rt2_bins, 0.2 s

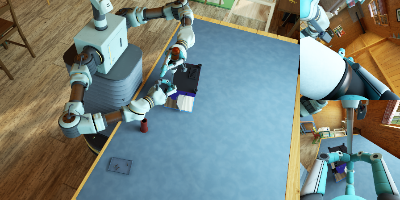R 499 -161 1112, 35 93 -11, 79 -36 -49, 0, tips 0 -8 132, 6 4 132, -7 4 131. L 491 -240 1282, -2 -100 1, 100 -2 -1, 26, tips 0 -21 140, 17 -15 157, -17 -9 156. Base. Camera 718 -947 2034, -24 57 -79, 92 40 1

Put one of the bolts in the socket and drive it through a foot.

0 126 128 128 128 128 128 255 128 128 128 128 128 128 128 128 128 131 128 128 127 128 140 198 128 128 128 125 129 127 128 128 128 128 128 128
